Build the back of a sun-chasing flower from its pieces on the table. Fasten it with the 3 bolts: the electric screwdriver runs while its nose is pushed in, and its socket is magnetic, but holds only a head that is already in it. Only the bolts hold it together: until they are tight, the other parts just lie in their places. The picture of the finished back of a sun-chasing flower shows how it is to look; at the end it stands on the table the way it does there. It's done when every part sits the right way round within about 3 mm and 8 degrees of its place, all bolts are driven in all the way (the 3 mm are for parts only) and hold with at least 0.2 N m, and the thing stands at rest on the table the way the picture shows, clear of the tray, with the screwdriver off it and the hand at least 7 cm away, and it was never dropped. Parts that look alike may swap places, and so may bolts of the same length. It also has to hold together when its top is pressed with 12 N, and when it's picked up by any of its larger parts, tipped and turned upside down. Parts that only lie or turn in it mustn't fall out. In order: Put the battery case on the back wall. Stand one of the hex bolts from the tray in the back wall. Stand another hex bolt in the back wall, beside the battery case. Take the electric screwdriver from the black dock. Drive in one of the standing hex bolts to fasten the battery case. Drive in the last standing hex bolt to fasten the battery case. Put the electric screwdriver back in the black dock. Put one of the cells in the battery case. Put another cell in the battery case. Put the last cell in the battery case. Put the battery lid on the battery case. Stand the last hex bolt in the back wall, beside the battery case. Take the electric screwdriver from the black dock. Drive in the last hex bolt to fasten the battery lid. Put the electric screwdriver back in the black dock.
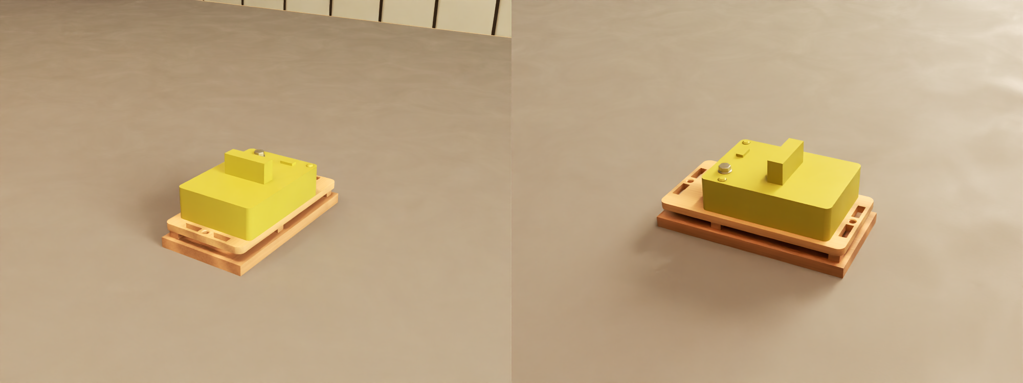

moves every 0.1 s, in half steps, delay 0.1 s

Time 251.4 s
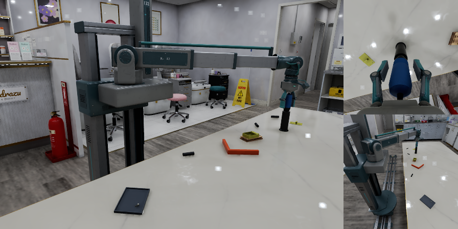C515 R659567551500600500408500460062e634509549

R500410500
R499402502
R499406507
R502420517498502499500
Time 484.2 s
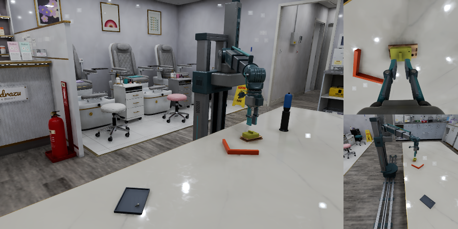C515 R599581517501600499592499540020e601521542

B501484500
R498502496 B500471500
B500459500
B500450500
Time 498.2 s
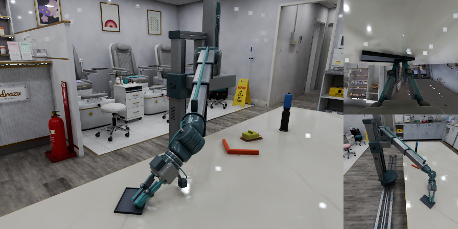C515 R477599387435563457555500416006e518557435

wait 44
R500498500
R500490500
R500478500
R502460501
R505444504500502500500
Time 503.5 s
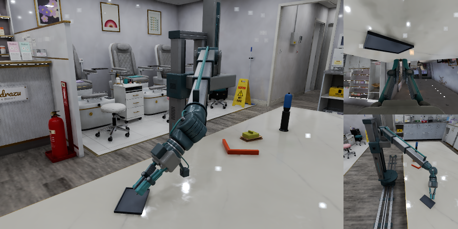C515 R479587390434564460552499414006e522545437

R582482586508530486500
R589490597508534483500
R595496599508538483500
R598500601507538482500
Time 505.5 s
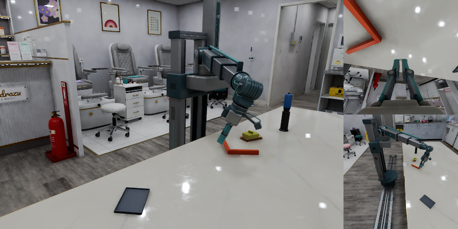C515 R552582464465592514461499408006e571526481

R603500608491538483500
R602500607491538483500
R600500608490538484500
R598500608488538483500
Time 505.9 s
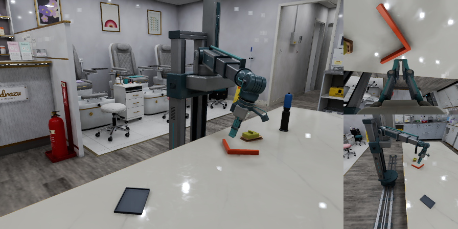C515 R570582483478596515441499420006e580523501

R596500610487536484500
R595500609487536484500
R596500610486536486500
R599500610486538486500
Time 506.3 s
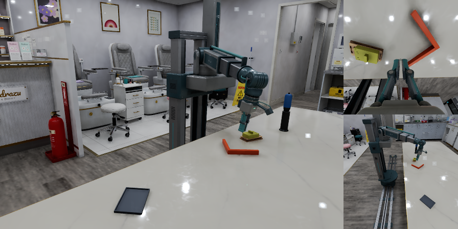C515 R583582498487598512427499431006e586522515

R601500611484538488500
R598502608486536489500
R588510598487532490500
R576520581489526491500
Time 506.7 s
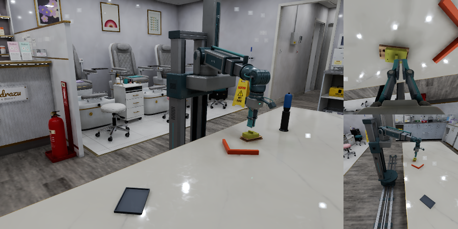C515 R601582517496600504414499449006e597521540

R554534558492520494500
R535542536
R516546518497506498500
R507542508
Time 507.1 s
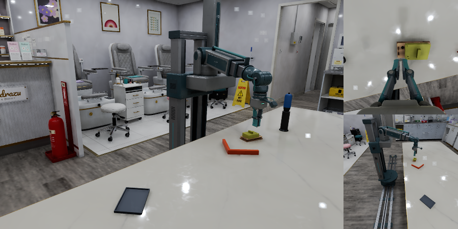C515 R609586525499600501409499458006e600524548

R502534501
R500524500
R500514497
R500508497
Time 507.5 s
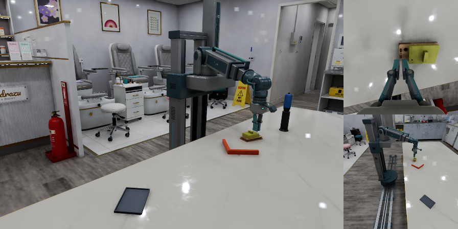C515 R610592526500600500409500459006e601529549

hold
hold
hold
hold
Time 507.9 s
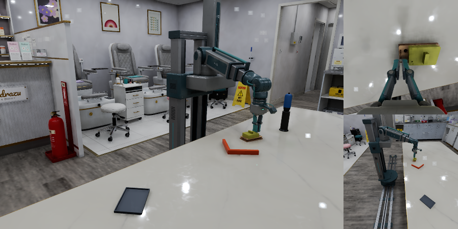C515 R610593526500600500409500459006e601530549

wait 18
R500502500
R500506500
R500508500
R500508500
R500508500
R500506500
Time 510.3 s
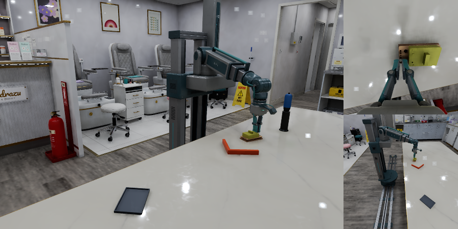C515 R610594526500600500409500459006e601531549

R500506500
R500506500
R500508500
hold
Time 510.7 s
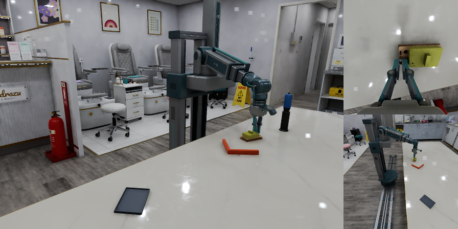C515 R610595526500600500409500459006e601532549

hold
R501502498
hold
hold
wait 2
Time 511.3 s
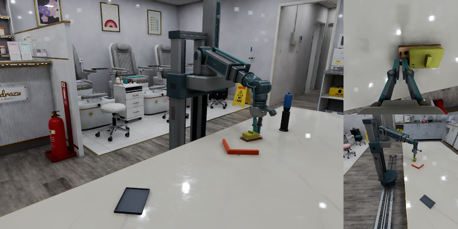C515 R610596526500600500409500459006e601532549

hold
hold
hold
R500500500500500500515
R500500500500500500505
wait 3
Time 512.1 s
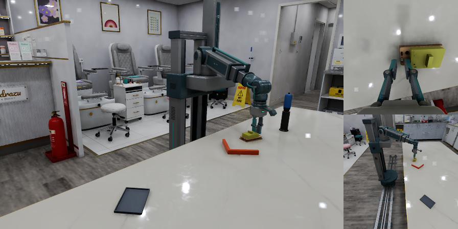C515 R610596526500600500409499459011e601532549

hold
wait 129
R500498500
R499490502
R500478500
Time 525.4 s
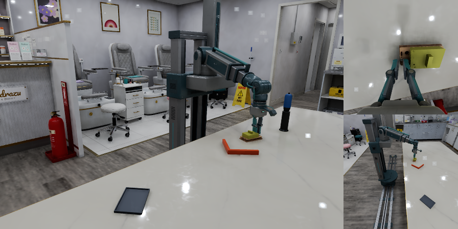C515 R610596526500600500409500459011e601532549

R502458501
R507438501500500500540
R515418507500500500540
R527400511500500500540
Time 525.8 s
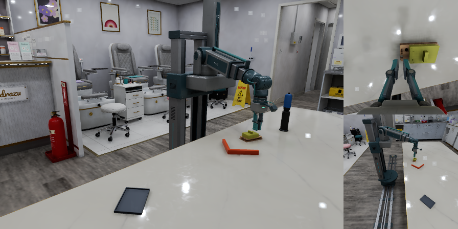C515 R611587526500600500409500459020e601525549

R539390518500500500540
R548382526500500500530
R556376532
R559370535
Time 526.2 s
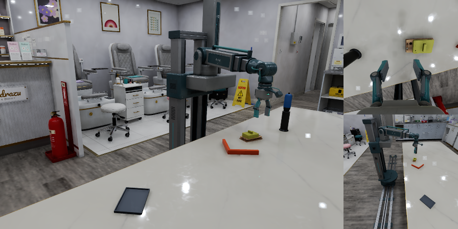C515 R616572529500600500409499459065e605515551

R562370534
R562372534
R563378533
R567388535
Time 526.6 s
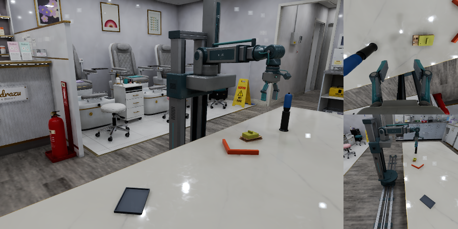C515 R626552534499600499409499459064e612498556

R577406541
R589428548
R604456555
R610480557
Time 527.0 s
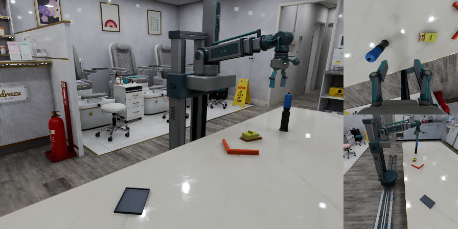C515 R640536541499600499409499459064e625484561

R606500556
R592512548
R568520536501500498500
R545522523
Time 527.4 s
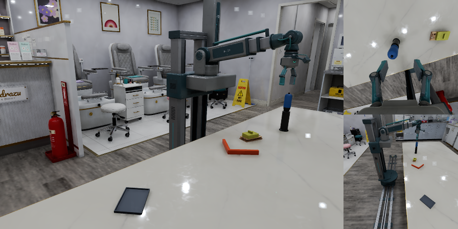C515 R654537549499600499409499459064e636484566

R526522513
R511518506
R503514502
R502508501
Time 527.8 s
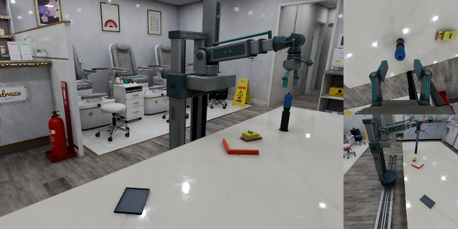C515 R658540551500600500409500459064e640487568

hold
hold
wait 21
R500506500
R502514501
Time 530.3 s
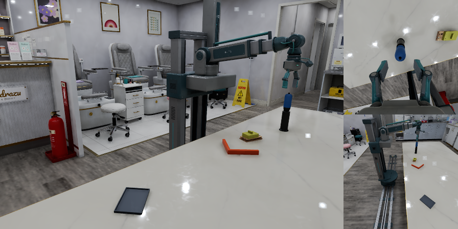C515 R658541551500600500409500459064e640488568

R500530503
R501548506499500502500
R501568506
R503584502
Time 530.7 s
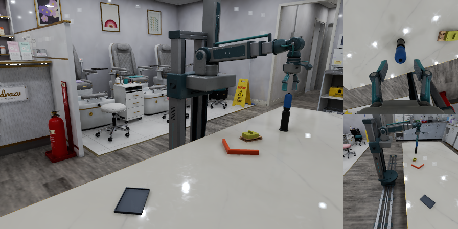C515 R659546551500600500409499459064e641491569

R502592501
R500596500
R497588500
R497576500
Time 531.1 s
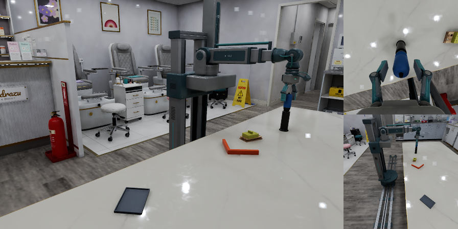C515 R659560551499600500409499459064e641502569

R497556500
R498538499
R500522500
R500512500
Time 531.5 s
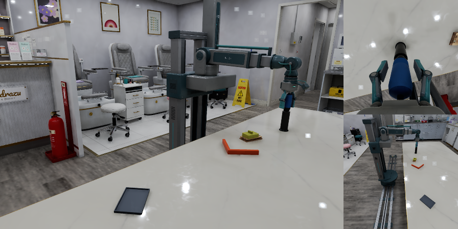C515 R658569551499600500409499459064e641510569

R500508500
R500504500
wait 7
R500502500500500500460
R500502500500500500460
R500502500500500500460
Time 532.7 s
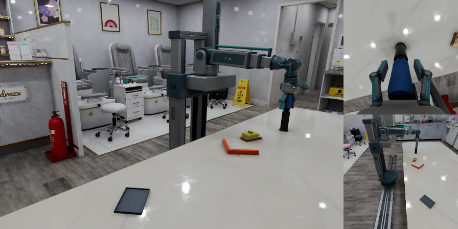C515 R658570551499600499409499459064e641511569

hold
R500502500500500500465
hold
hold
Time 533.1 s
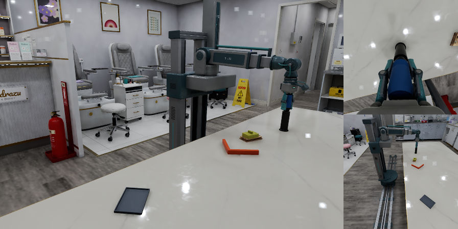C515 R658570551499600499409499459036e641511569

hold
hold
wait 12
R501496498
R501486498
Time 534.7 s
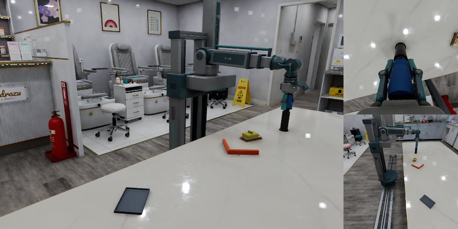C515 R658570551499600499409499459036e641511569

R503466500
R503444500
R502424501
R502410501
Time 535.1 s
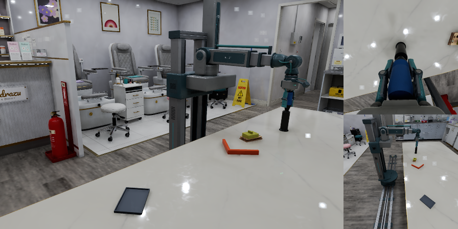C515 R659565551499600499409499459036e641508569

R500402500
R500398500
R494402498
R487412494
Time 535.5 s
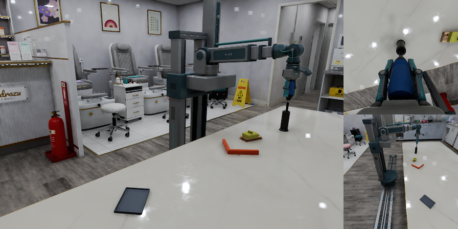C515 R659548551499600499409499459036e641493569

R467436484
R448464469
R422496453
R399520440
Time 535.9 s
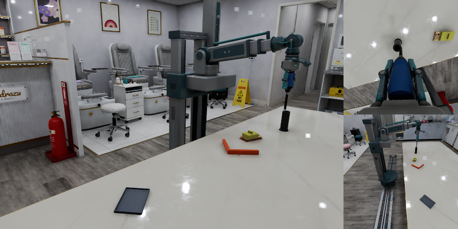C515 R654540548500600499409499459036e638487567

R387536433
R382542429500500500500
R384544428
R384546428
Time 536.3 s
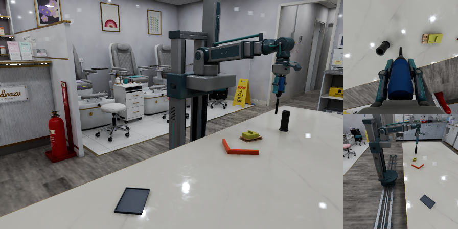C515 R637546538500600500409500459036e624491560

R388544429500500500500
R396544435
R413540446
R430536457
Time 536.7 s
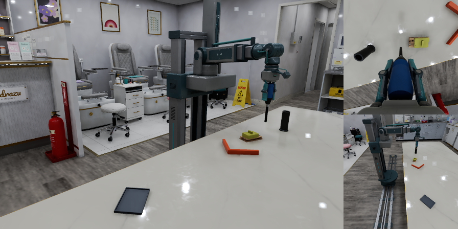C515 R619553527500600500409500459036e609497551

R453528473
R474520484
R489514494
R496508499
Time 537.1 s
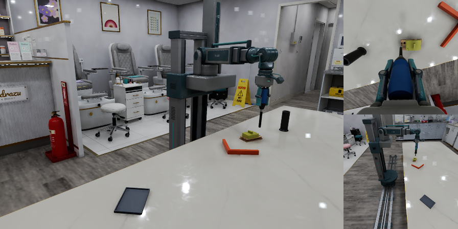C515 R612558523500600500409500459036e602501546

hold
R497500500
hold
hold
R500498500
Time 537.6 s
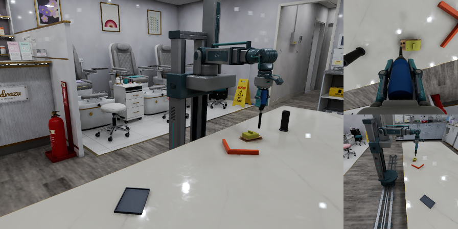C515 R611559523500600500409500459036e602502546

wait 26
R499500502
R498508503
R498518506
R498530509
R497534510
R497534508
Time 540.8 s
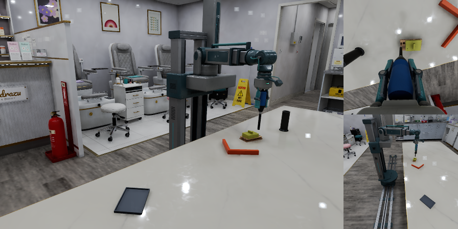C515 R611562523500600500409500459036e601506547

R499526504
R499518502
R500512500
R500508500
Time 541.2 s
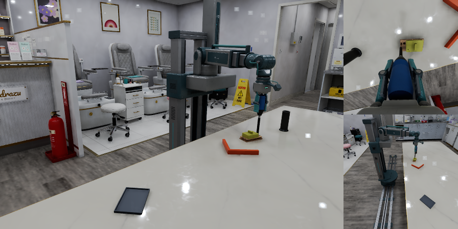C515 R611566524500600500409500459036e601509548

R500508500
R500510500
R500512500
R500512500
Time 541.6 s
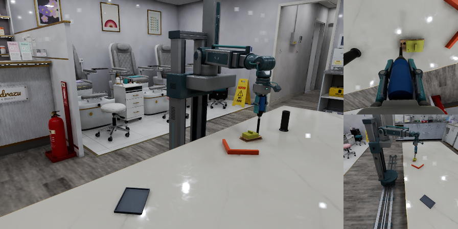C515 R611567524500600500409500459036e601509548

hold
R500508500
R500502500
R501496498
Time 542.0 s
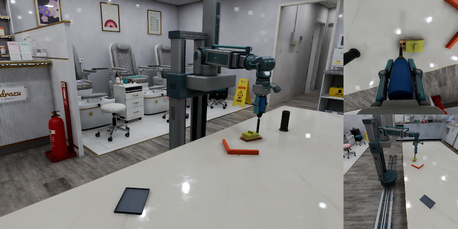C515 R611568524499600500409499459036e601510548

R500488500
R500478500
R500466500
R497452500
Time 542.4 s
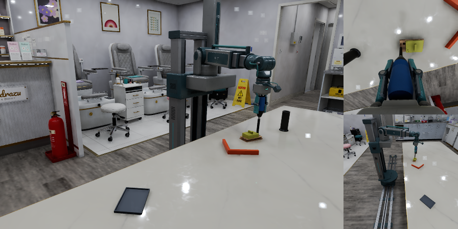C515 R611567524500600500409500459036e601509548

R488450498
R471460492
R460472489
R462488487
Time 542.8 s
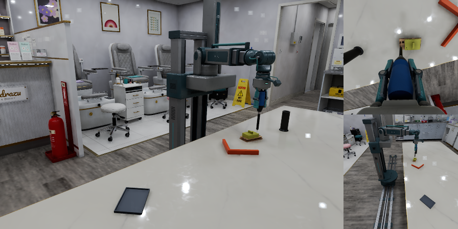C515 R608559523500600500409500459036e598503547

R472498490
R484502495
R492504497
hold
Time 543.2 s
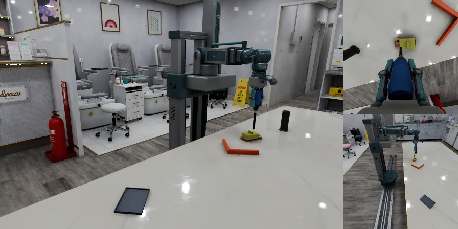C515 R604559522500600500409500459036e596503546

hold
hold
hold
hold
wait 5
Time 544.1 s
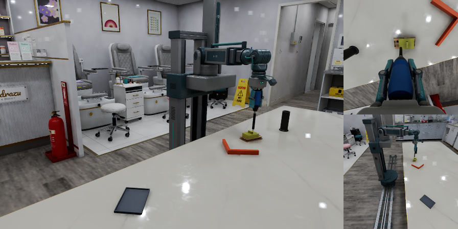C515 R604559522500600500409500459036e595503546

hold
hold
hold
hold
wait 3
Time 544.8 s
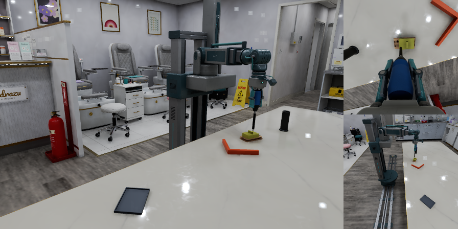C515 R604559522500600500409500459036e595503546

hold
hold
hold
hold
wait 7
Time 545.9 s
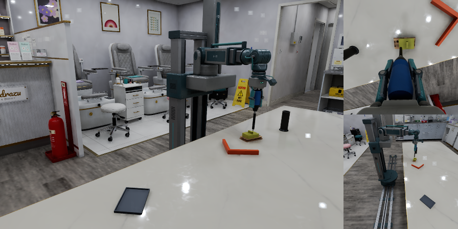C515 R604559522500600500409500459036e595503546

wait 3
R502502501
R502504501
R502506501
R500506500
